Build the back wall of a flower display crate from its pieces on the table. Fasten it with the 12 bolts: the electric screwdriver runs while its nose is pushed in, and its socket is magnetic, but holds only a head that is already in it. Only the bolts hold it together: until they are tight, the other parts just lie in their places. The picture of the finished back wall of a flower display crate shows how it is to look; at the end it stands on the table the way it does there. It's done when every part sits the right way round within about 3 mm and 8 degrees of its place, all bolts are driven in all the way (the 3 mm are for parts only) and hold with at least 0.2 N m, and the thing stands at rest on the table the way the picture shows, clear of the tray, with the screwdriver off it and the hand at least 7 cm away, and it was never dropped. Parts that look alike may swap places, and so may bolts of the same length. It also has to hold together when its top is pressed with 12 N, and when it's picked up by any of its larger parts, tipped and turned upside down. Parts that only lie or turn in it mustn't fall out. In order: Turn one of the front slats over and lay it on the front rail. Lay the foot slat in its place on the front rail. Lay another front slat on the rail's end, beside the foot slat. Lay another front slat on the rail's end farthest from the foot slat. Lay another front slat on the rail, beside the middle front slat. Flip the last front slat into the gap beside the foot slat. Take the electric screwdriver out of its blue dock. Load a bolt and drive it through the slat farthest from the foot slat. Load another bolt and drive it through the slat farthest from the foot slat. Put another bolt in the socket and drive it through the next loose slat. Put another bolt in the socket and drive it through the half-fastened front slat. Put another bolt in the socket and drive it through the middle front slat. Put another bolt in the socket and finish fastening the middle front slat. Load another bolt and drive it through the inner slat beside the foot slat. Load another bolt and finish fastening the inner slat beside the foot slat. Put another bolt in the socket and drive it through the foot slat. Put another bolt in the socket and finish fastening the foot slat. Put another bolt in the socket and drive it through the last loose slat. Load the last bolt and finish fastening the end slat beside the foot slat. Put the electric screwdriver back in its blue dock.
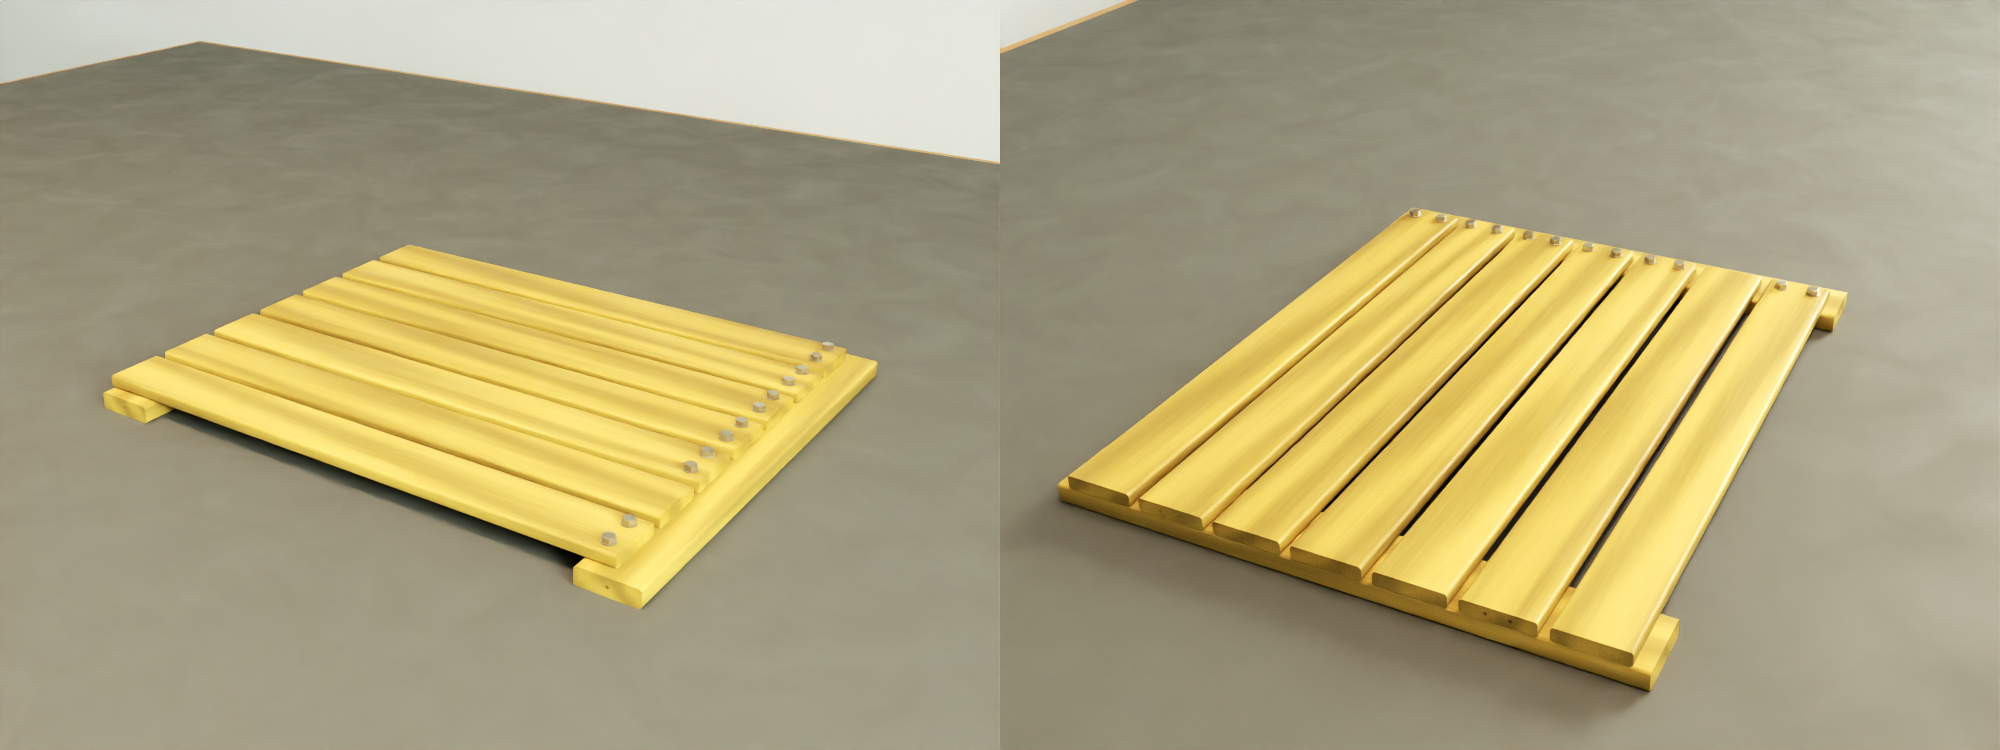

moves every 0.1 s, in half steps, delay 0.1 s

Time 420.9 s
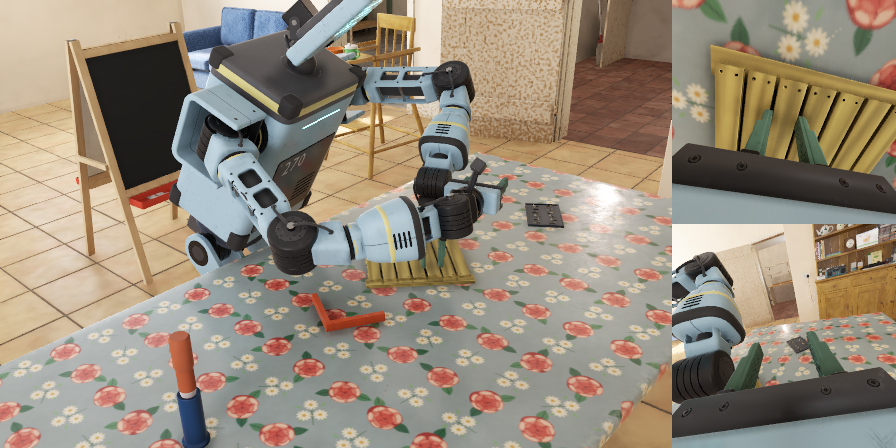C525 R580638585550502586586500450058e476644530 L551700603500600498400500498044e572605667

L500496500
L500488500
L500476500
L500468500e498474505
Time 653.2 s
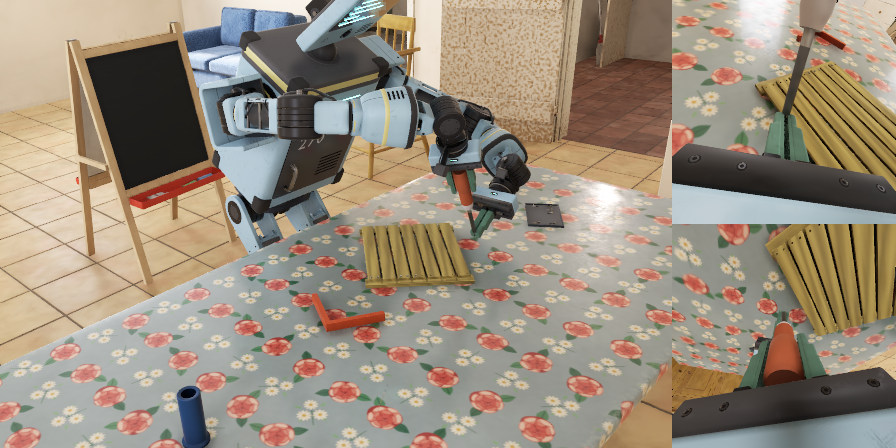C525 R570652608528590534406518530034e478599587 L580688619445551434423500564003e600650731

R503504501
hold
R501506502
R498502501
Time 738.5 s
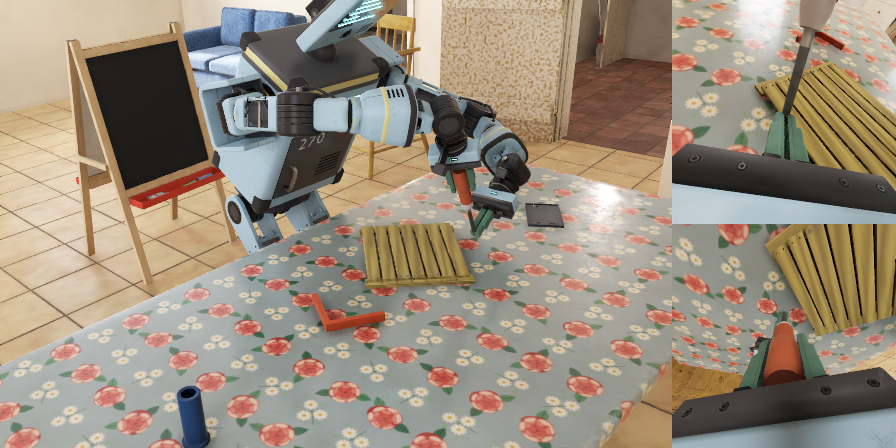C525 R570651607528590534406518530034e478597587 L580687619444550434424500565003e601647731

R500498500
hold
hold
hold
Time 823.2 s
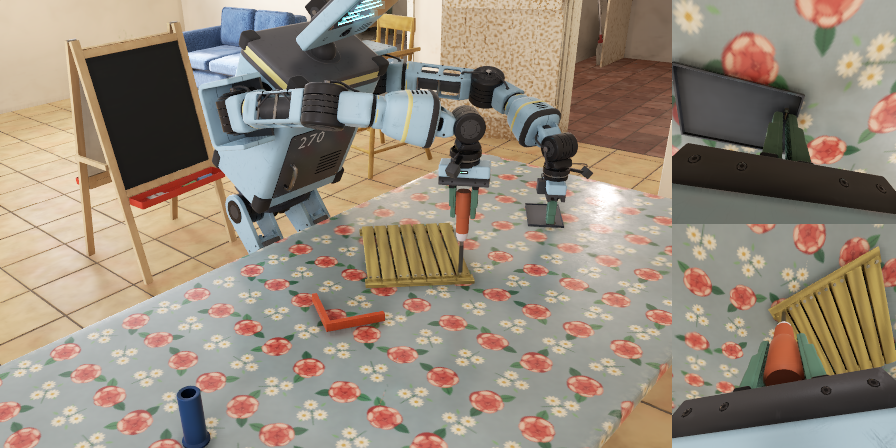C525 R568663594501600502404500526034e491597597 L642703663499600501482500402005e606622726

L499504503
hold
L499506503
hold
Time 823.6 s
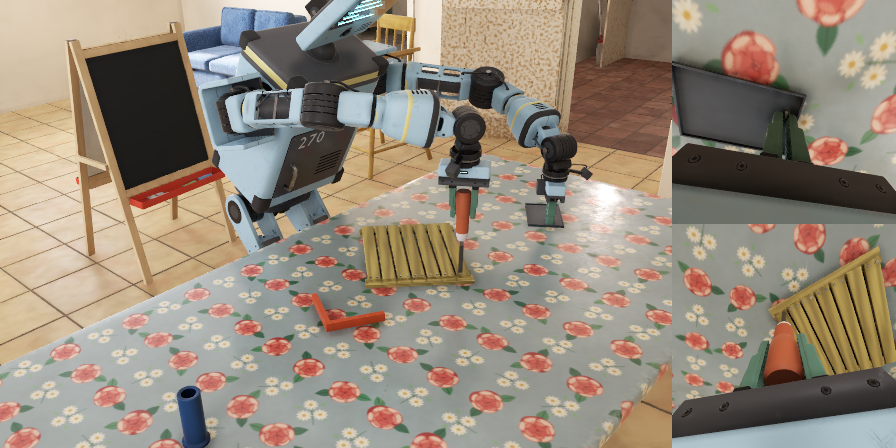C525 R568663594501600502404500526034e491597597 L642703663499600501482500402006e606622727

hold
hold
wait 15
L500502500500500500497
R500504500
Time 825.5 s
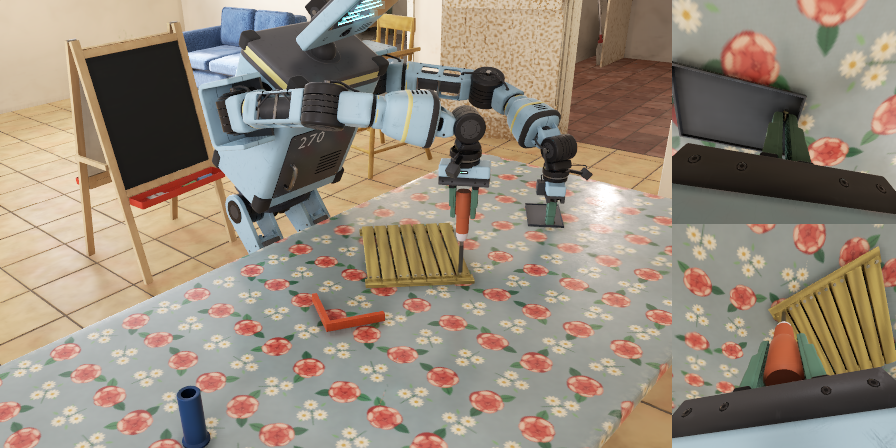C525 R568663594501600503404500526034e491597597 L642703663499600501482500402006e606622727

R500508500 L500500500500500500505
R500510500
R500512500
R500512500
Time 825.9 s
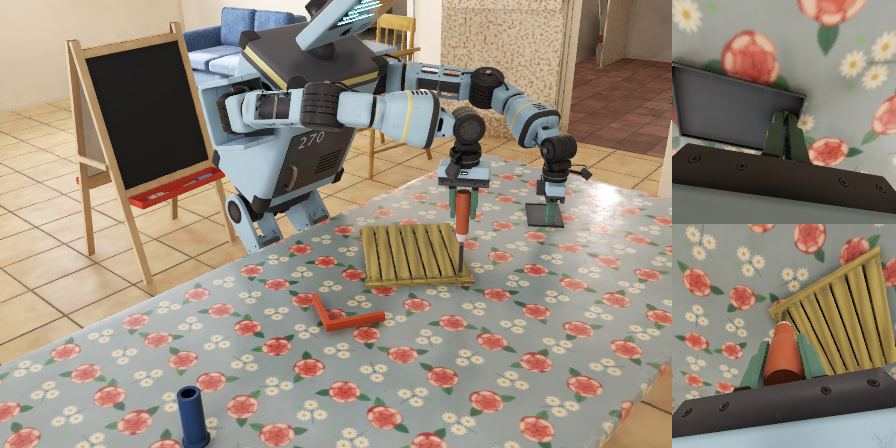C525 R568664594501600502404500526034e491597597 L642703663499600501482500402004e606622727

R500512500 L502500499500500500497
hold
hold
hold
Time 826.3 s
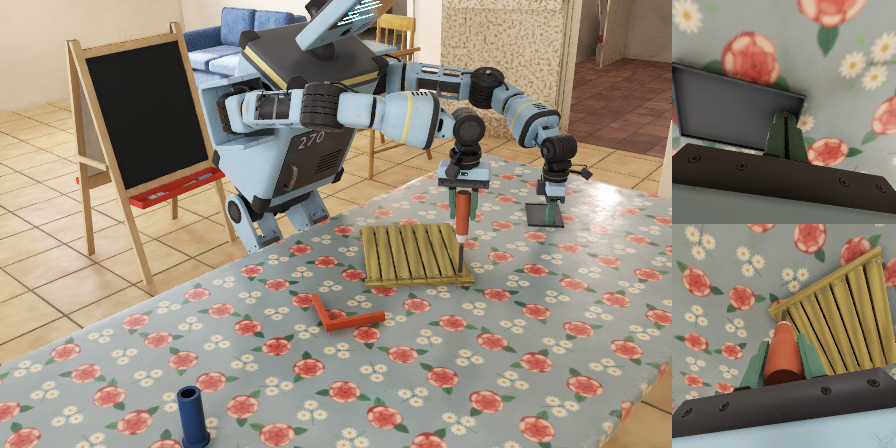C525 R568664594501600502404500526034e491597597 L642703663499600500482500402002e606623727

hold
hold
R500510500 L500500500500500500509
hold
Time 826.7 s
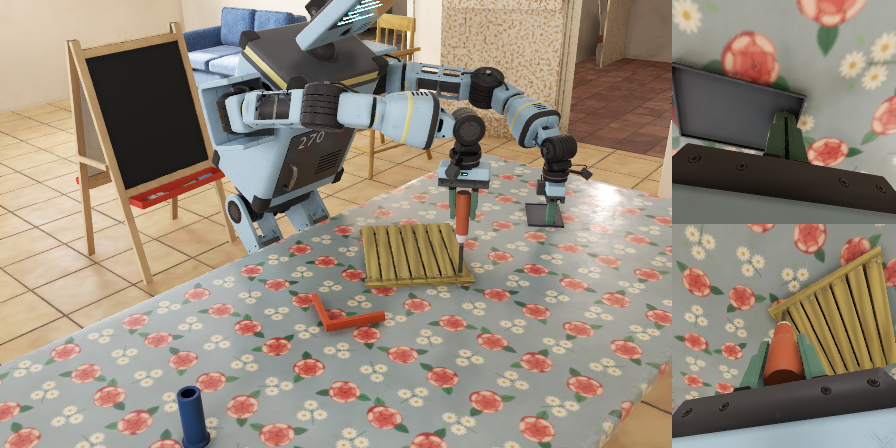C525 R568664594501600502404500526034e491597597 L642703663499600500482500402002e606622727

hold
L502496499
L500490500
R500510500 L497480497500504500509
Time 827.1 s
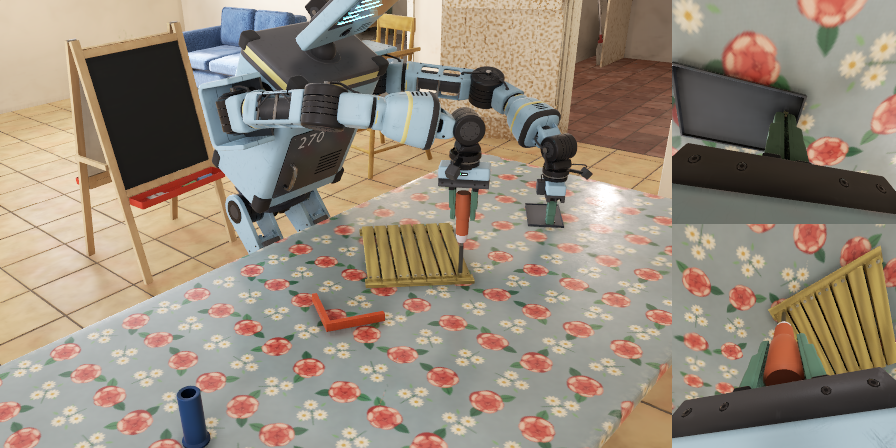C525 R568664594501600502404500526034e491597597 L642702664499600500482500402002e606622727

L489472494499508503500
L471472484495520504500
L454478474493534503500
R500510500 L435486465491550504500
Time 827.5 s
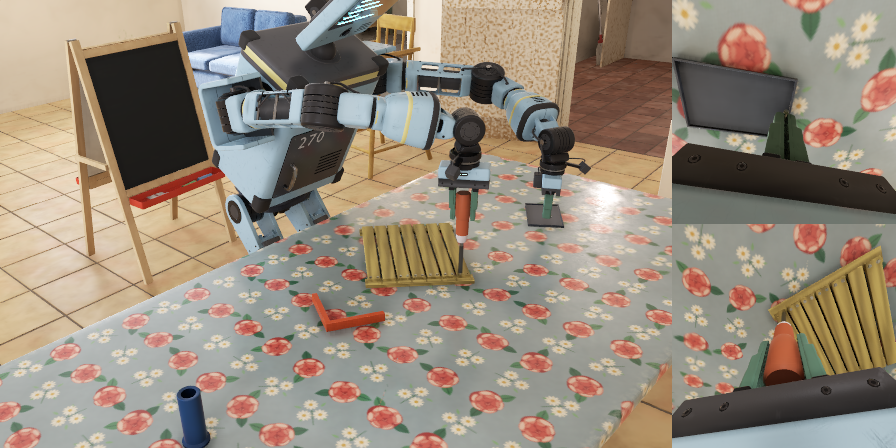C525 R568664594501600502404501526034e491597597 L636697661497600498468497405002e607619729

L417492456487562506500
L408496449485568505500
L405498448484568503500e500500489
R500510500 L402500447481568502500
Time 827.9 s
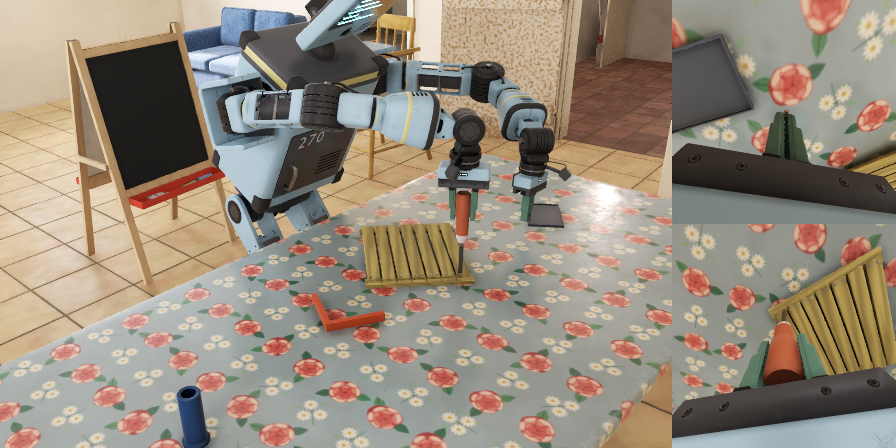C525 R568665594501600502404500526034e491598597 L616695650492599490427487433002e607619729

L403498449481568502500
L406498450480568500500
L403500449479568498500
R500510500 L404500451477568497500e492508471
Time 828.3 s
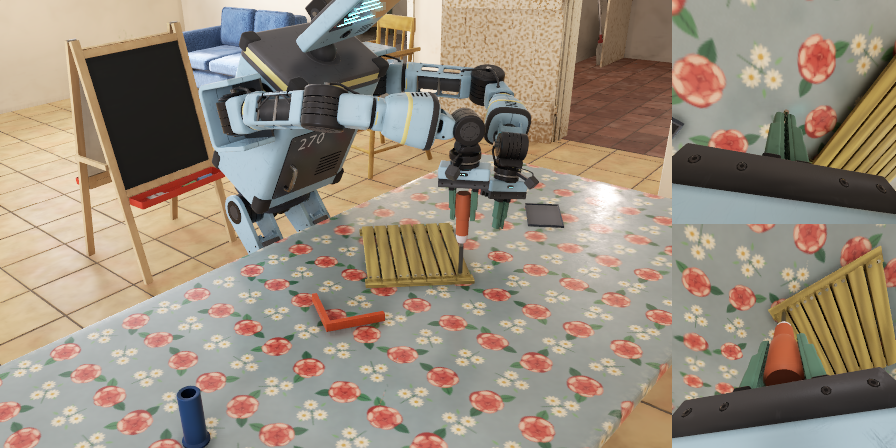C525 R568665594501600502404501526034e491598597 L594695640485597481404481480002e606621724

L404500451476568495500
R500510500 L405498452475566493500
L405498452473566492500
R499510498 L412500454474562492500
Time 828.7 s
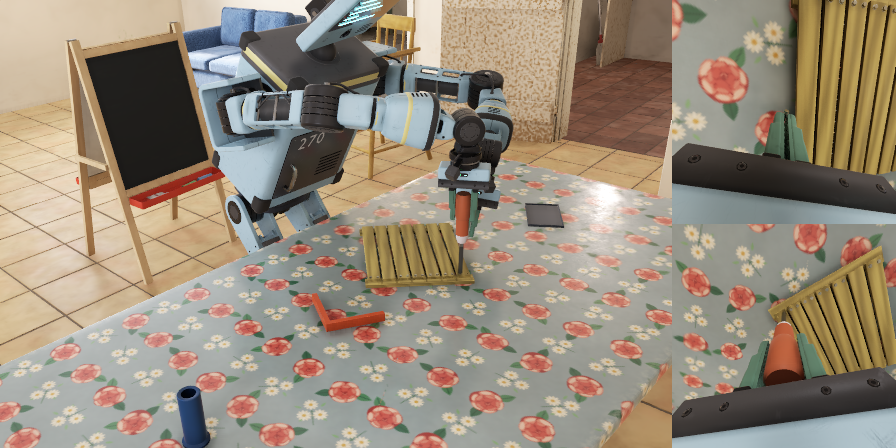C525 R568665594501600502404501526034e491598597 L573694630478594473407487533002e603624717

L422504456476554491500
L439510466482542493500e486510469
R500510500 L458514479487528495500
R500510500 L479516487492516497500
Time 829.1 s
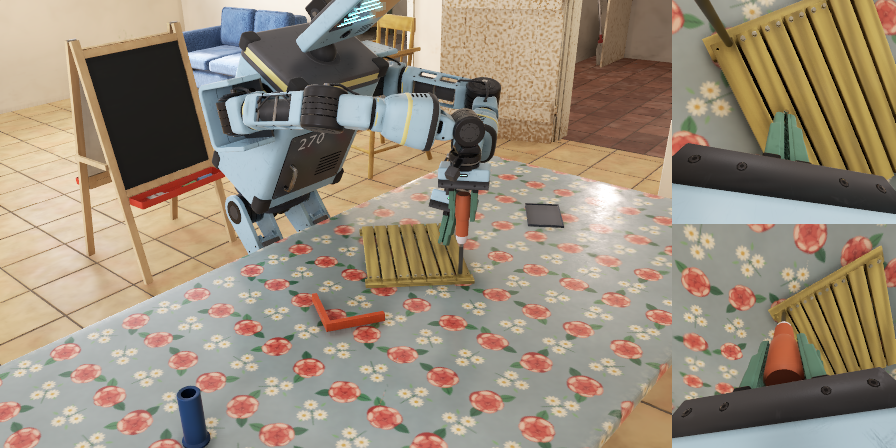C525 R567665594501600503404501526034e491598597 L560696623473591468421498561002e600626711

R500510500 L492518497
L500518500
L502512499
L502508499
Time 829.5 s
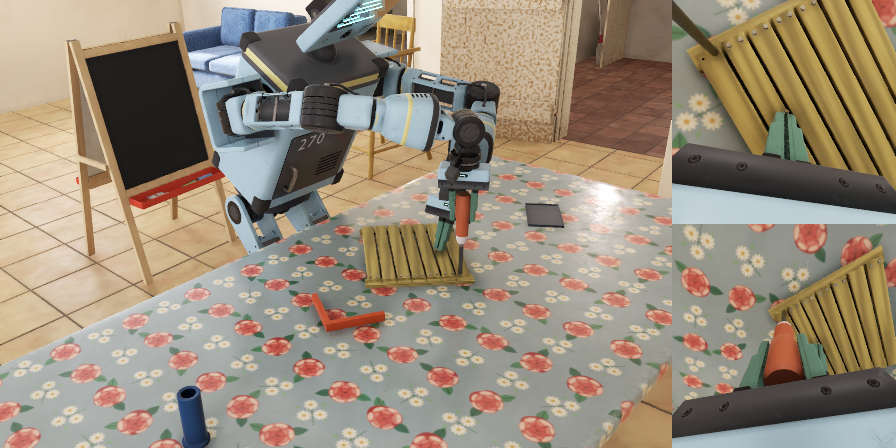C525 R568665594501600502404501526034e491598597 L558699622473591467424500565002e599628709

hold
hold
hold
hold
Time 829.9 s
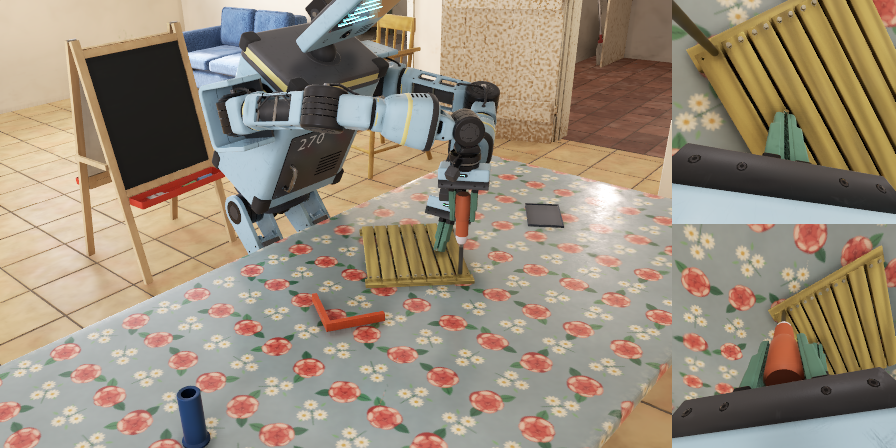C525 R567665594501600502404501526034e491598597 L558699622473590467424500565002e599628709

hold
R500510500
hold
hold
